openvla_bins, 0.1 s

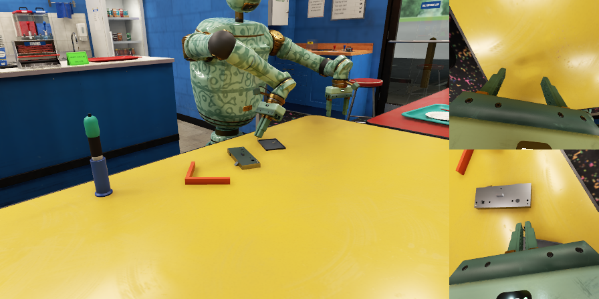R 127 -58 1159, -45 89 -3, -49 -22 85, 6. L 512 -167 1423, 3 93 36, -96 12 -25, 74. Base. Camera 411, -3 -94 -35

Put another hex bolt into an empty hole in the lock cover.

120 130 118 137 138 112 10 128 128 128 128 128 128 171 128 128 128
